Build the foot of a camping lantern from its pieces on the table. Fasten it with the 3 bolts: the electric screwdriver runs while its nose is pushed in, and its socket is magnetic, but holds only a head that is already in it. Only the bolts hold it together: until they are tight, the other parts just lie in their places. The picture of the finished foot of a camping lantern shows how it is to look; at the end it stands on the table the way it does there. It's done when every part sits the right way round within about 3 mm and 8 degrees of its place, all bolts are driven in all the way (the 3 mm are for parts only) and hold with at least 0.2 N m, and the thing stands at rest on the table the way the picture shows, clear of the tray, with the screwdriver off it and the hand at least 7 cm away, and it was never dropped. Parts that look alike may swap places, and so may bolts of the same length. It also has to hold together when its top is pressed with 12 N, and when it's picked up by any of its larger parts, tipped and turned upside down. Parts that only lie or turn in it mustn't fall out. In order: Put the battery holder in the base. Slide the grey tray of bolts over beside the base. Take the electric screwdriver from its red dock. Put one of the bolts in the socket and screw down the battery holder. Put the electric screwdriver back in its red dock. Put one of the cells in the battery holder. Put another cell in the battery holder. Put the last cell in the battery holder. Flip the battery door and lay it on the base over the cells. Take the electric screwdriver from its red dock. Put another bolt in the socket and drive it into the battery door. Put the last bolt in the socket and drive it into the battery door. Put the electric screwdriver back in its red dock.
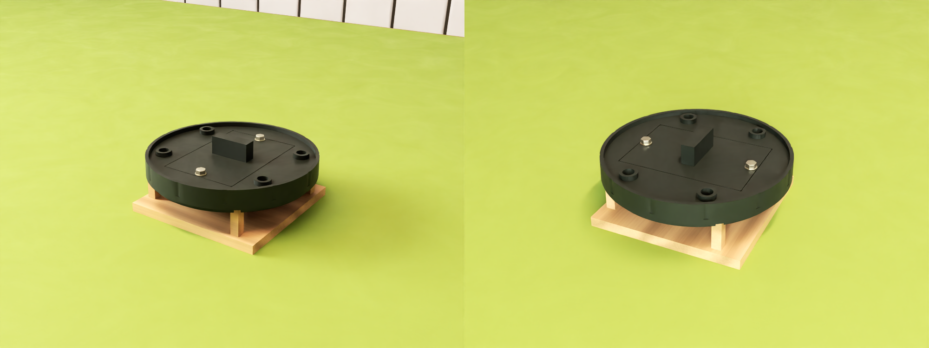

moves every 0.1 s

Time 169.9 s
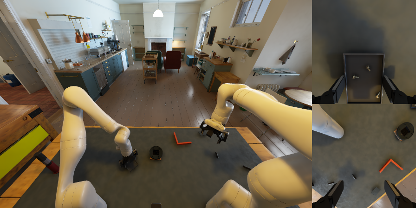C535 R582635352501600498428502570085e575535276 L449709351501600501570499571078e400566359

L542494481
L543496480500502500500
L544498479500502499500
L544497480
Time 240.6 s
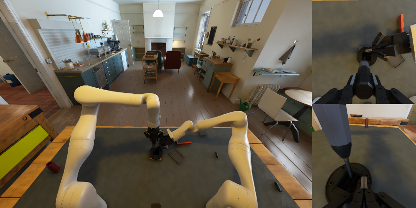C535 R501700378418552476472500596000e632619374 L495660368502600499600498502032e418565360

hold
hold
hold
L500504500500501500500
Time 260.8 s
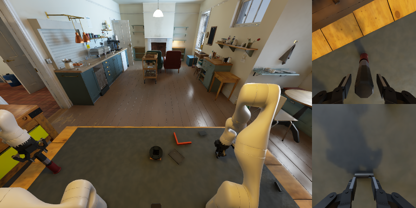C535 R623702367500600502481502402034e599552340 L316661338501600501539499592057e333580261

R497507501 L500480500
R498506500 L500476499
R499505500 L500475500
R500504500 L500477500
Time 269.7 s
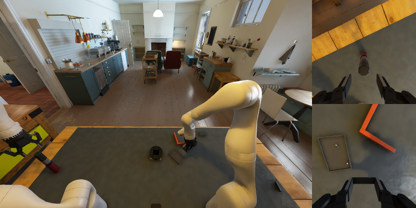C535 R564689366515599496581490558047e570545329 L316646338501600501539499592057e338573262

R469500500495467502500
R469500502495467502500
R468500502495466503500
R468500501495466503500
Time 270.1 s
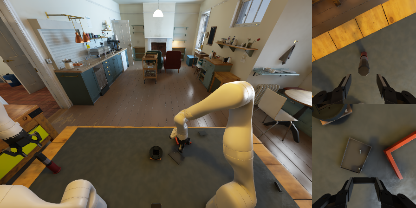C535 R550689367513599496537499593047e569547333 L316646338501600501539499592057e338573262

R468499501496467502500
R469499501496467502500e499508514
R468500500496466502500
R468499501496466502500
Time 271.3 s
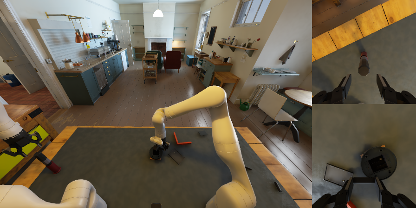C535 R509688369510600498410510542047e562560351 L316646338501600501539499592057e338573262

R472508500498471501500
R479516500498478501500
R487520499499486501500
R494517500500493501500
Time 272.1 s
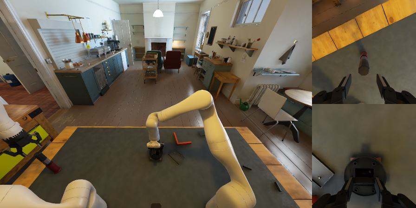C535 R499697369509600499401509507047e556569358 L316646338501600501539499592057e338573262

hold
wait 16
R500501500
R500502500
R500503499
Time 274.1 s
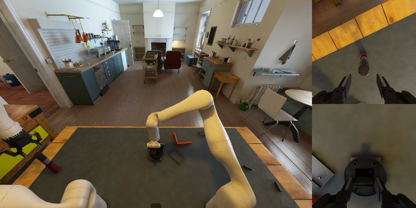C535 R499697370509600499401509507047e556569359 L316646338501600501539499592057e338573262

R499503499
R499504499
R500504500
R500503500
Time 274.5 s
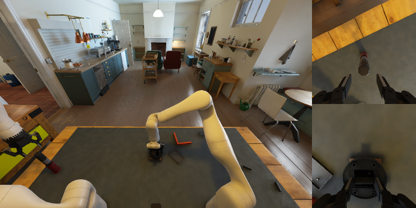C535 R499699369509600499401509507047e555570359 L316646338501600501539499592057e338573262

R500502501
R500502500500500502500
R500502500500500504500
R500501500500500505500
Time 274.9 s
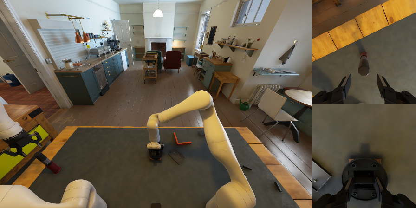C535 R499700369506600499400506507047e556570359 L316646338501600501539499592057e338573262

R499501501500500505500
R500502501
R500502500
R500502500
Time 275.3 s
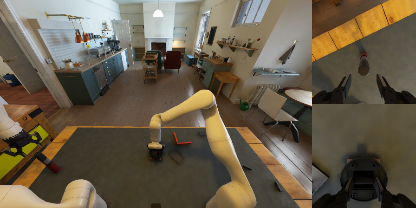C535 R499700370502600499400502507047e559570360 L316646338501600501539499592057e338573262

R500503500
hold
R500501500500500500514
R500500500500500500506
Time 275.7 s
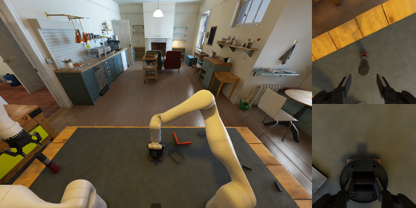C535 R499701370502600499400502507047e559570360 L316646338501600501539499592057e338573262

hold
hold
hold
hold
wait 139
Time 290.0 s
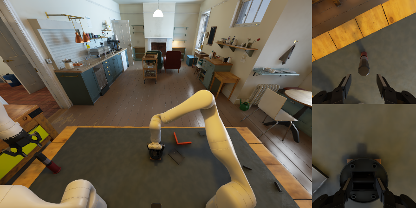C535 R499701370502600499400502507054e559570360 L316646338501600501539499592057e338573262

R500495500
R500487499500500500480
R501475500501501500500
R505466500500503500500
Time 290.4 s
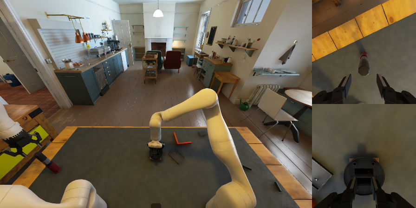C535 R499694369502600499400502508034e560567358 L316646338501600501539499592057e338573262

R519469498500511500500
R537484494500522500500
R550497491499529500500
R554501492499531500500
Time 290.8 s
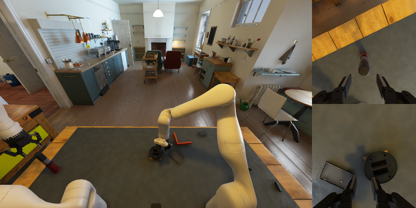C535 R512688367501600499406502535034e571557349 L316646338501600501539498592057e338573262

R553502492499531500500
R553503491500532500500
R553502492500532500500
R553502492500531500500
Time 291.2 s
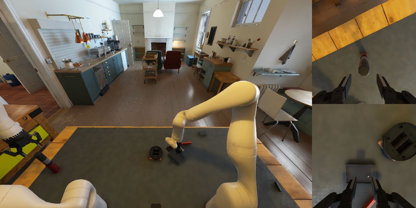C535 R538689363500600498436502577034e581549338 L316646338501600501539498592057e338573262

R553501492499531500500
R553501491499531500500
R553501492500531499500
R554502492500531499500
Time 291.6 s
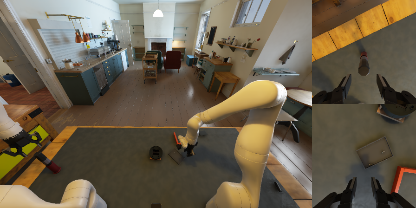C535 R558689359500600498472502596034e589544328 L316646338501600501539498592057e338573262

R553502492500531500500
R552502492500531500500
R552502492500531500500
R552502492500531499500
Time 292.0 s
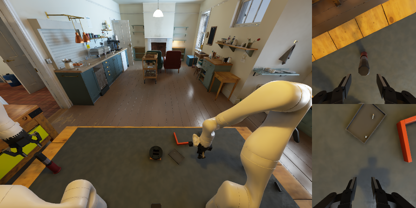C535 R583690355499600498523502597034e596541320 L316646338501600501539498592057e338573262

R553502491500531499500
R553502491500531500500
R553502491500531500500
R553501492500531499500
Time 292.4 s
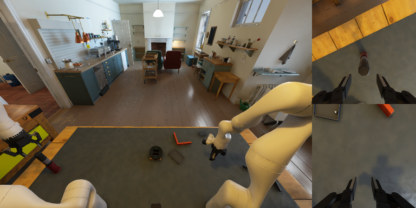C535 R605691351498600499564502577034e602541315 L316646338501600501539498592057e338573262

R553501492499532499500
R552502493499532500500
R552502492500531500500
R554502492500531499500
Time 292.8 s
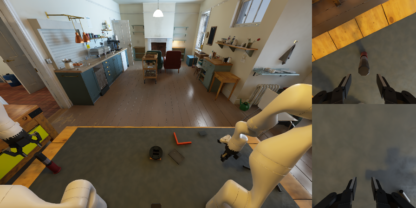C535 R627692347497600499592503539034e610542313 L316646338501600501539498592057e338573262

R554502491500531499500
R553502492500531499500
R552502492500531499500
R552503492500531500500
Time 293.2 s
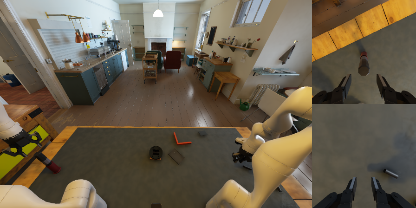C535 R648692344498600500600503494034e618545314 L316646338501600501539499592057e338573262

R550504492500529500500
R547505493500527499500
R536511495500522499500
R524518496500515500500
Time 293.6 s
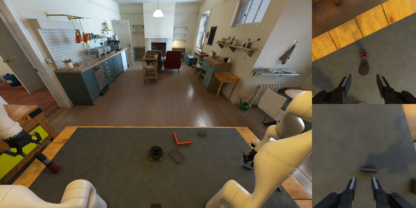C535 R666696342498600501591503459034e627550317 L316646338501600501539499592057e338573262

R512521499500507500500
R505517500
R501510500500500499500
hold
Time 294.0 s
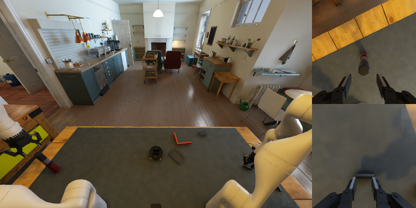C535 R668702341498600501589503455034e633555320 L316646338501600501539499592057e338573262

hold
hold
R500500501
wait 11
R501501501
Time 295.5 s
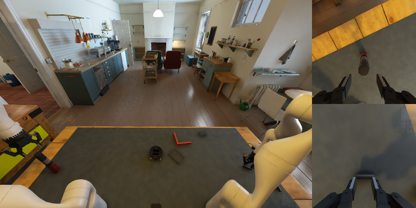C535 R668702341498600501589502455034e633555320 L316646338501600501539499592057e338573262

R503504502
R504506503500501500500
R503506503
R501505502
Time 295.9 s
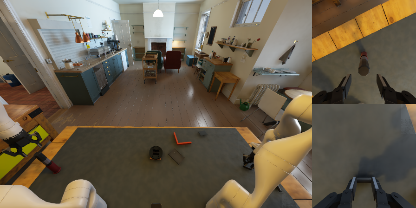C535 R669704343498600501589502454034e634556322 L316646338501600501539499592057e338573262

R500504500
R499503498
R498502496
R497502494
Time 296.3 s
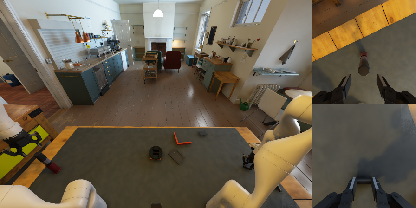C535 R669705342498600501589502454034e635557322 L316646338501600501539499592057e338573262

R496501494
R496502493
R496502493
R496502494
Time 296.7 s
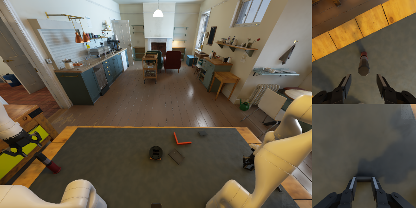C535 R668705340498600501589502454034e635556321 L316646338501600501539499592057e338573262

R497501494
R496501494
R496502494
R497501496
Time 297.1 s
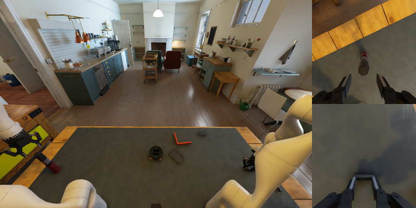C535 R667705338499600501589502454034e634555319 L316646338501600501539499592057e338573262

hold
R499500499500500500523
R500496500
R501492502
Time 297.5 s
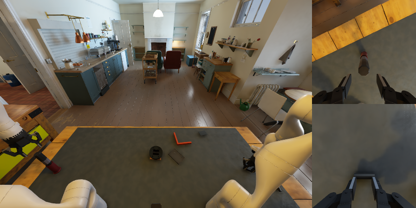C535 R666705337498600501589502454043e634555319 L316646338501600501539499592057e338573262

R504491505
R503494505
hold
hold
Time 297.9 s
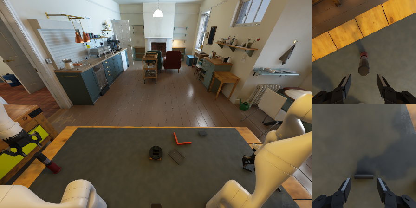C535 R667702338499600501589502454057e632554318 L316646338501600501539499592057e338573262

hold
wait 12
R500501500500500500477
R500504501
R500507501
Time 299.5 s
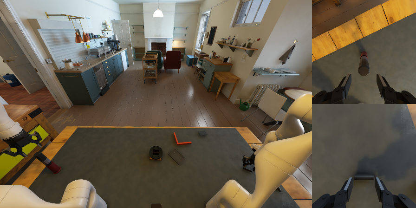C535 R667703338498600501589502454038e633554319 L316646338501600501539499592057e338573262

R500506500
R500505500
R500504500
R499504499
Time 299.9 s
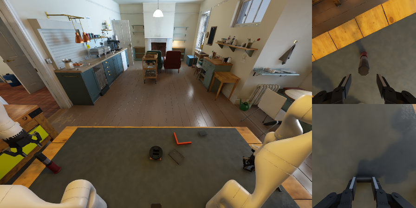C535 R667705338498600501589502454034e634555320 L316646338501600501539499592057e338573262

R498501497
R497501495
R497502495
R498502496
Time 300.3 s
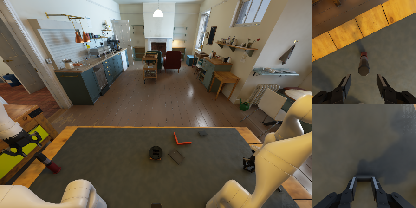C535 R666705337499600501589502454034e634555319 L316646338501600501539499592057e338573262

hold
R499500498500500501523
R499497499
R500494501
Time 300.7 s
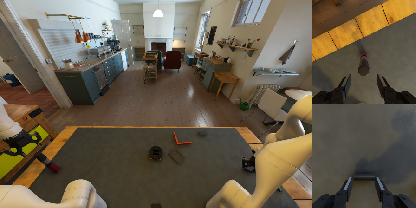C535 R665705336498600501589503454058e634555318 L316646338501600501539499592057e338573262

R502492502
R502493502
hold
hold
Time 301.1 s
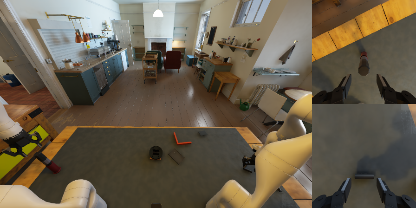C535 R666702337498600501589502454057e632553317 L316646338501600501539499592057e338573262

hold
R500500500
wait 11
R500503500
R500507499
R500508499
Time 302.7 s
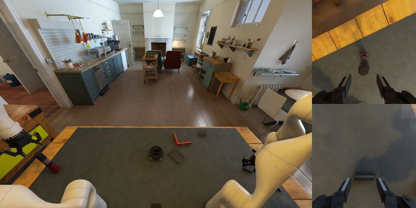C535 R666704337498600501589503454057e633554318 L316646338501600501539499592057e338573262

R500506499500501500500
R500505500
R500505500
R500503500
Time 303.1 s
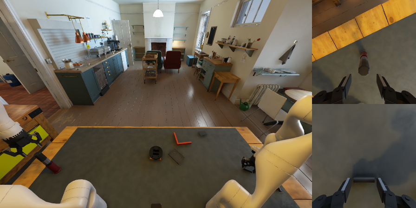C535 R666706337498600501589503454057e635556319 L316646338501600501539499592057e338573262

R500503500
hold
hold
R501500500500500499484
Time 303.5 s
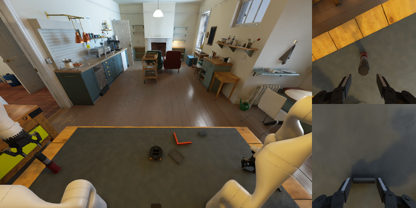C535 R666707337498600501589503454057e636556319 L316646338501600501539499592057e338573262

hold
hold
R500500500
hold
hold
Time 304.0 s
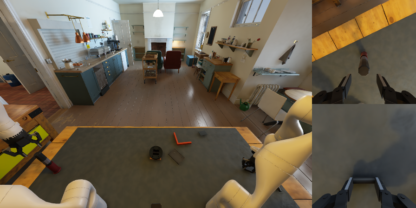C535 R666707337498600501589502454048e635556320 L316646338501600501539499592057e338573262

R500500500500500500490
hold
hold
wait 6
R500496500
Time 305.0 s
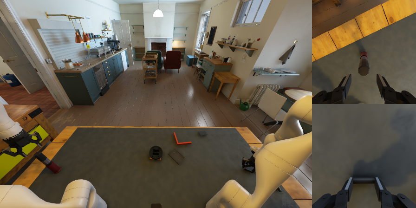C535 R666707337498600501589502454047e635556320 L316646338501600501539499592057e338573262

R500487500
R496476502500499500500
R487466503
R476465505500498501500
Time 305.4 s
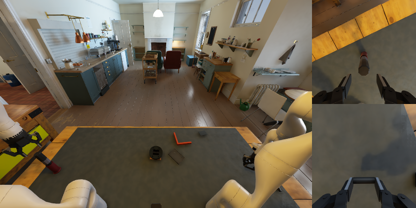C535 R663695338499600502589502455048e628550316 L316646338501600501539499592057e338573262

R462474508500497501500
R450487510499497501500
R446495511499496501500
R447499510500496501500
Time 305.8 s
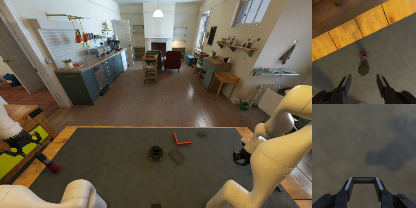C535 R642690341497600501591503459047e614544314 L316646338501600501539499592057e338573262

R446499511500496501500
R446499512500496501500
R445499511500496501500
R445499511501496501500
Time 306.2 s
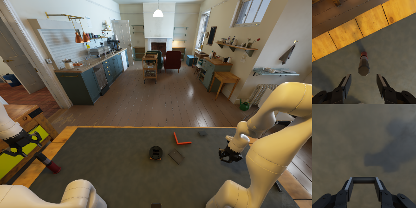C535 R619690346496600501593504464047e602541314 L316646338501600501539499592057e338573262

R446499511501496501500
R447499511500496501500
R446499511500496501500
R445498511500496501500
